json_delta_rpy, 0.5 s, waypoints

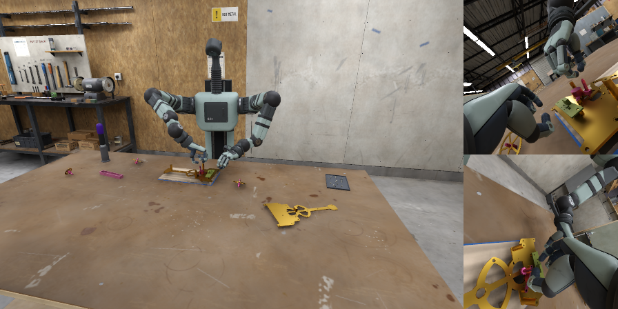R 534 -45 68, 13 9 -99, -31 95 5, 8, tips 15 25 91, 15 53 92, 6 37 62, -9 34 56. L 557 46 52, 44 -49 -75, -76 24 -60, 8, tips 15 -25 91, 15 -54 92, 5 -36 62, -8 -34 55. Base. Camera 1662 139 526, -94 -3 -34, -3 100 0

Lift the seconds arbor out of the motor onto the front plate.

{"right": {"position": {"x": 2.0, "y": -0.7, "z": -10.5}, "rotation": {"roll": 1.6, "pitch": 0.1, "yaw": 0.5}, "thumb": {"thumb_x": 0.1, "thumb_y": -0.1, "thumb_z": 0.0}, "index": {"index_x": 0.1, "index_y": 0.0, "index_z": 0.0}, "middle": {"middle_x": 0.0, "middle_y": 0.1, "middle_z": -0.6}, "ring": {"ring_x": 0.0, "ring_y": 0.1, "ring_z": -0.5}}, "left": {"position": {"x": 0.1, "y": -0.1, "z": 0.2}, "rotation": {"roll": 0.1, "pitch": -0.1, "yaw": -0.1}, "grip": 0.11, "thumb": {"thumb_x": -0.3, "thumb_y": 0.6, "thumb_z": 0.0}, "index": {"index_x": 0.6, "index_y": 0.8, "index_z": -0.1}, "middle": {"middle_x": 0.0, "middle_y": -0.1, "middle_z": 0.2}, "ring": {"ring_x": 0.0, "ring_y": 0.0, "ring_z": 0.1}}, "base": {"forward": -0.1, "left": -0.1, "turn_left": 0.0}}
